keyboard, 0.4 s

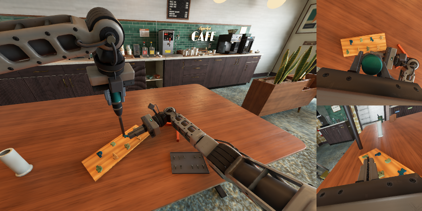R -121 364 357, -86 21 -46, -46 2 89, 2. L -146 175 336, -20 92 33, 86 0 51, 33. Base. Head -10 31. Camera 457, 0 51 86, 100 0 0

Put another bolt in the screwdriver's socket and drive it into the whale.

R> a4 r3 s12 k2 q2 j5 z2 L> d6 r3 w1 x10
